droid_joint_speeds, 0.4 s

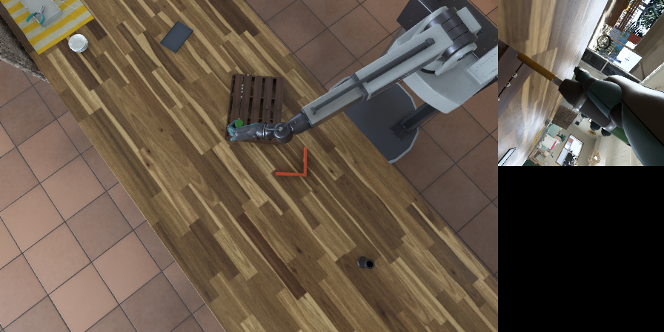R joints 10 76 187 -81 -40 5, 799 -294 167, 1 -97 -25, 99 5 -13, 0, tips 65 97 78, 21 45 88, 5 36 83, -11 35 78, -28 42 74. Torso joints 663. Base. Camera 1005 122 1434, -11 -17 -98, -79 61 -2

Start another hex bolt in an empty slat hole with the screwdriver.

[0.00, 0.00, 0.000, 0.00, 0.00, 0.00, 1.00, 0.000, 0.000, 0.000, 0.000, 0.000, 0.000, 0.000, 0.000, 0.000, 0.000, 0.000, 0.000, 0.000, 0.000, 0.000, 0.000, 0.000, 0.000, 0.000]
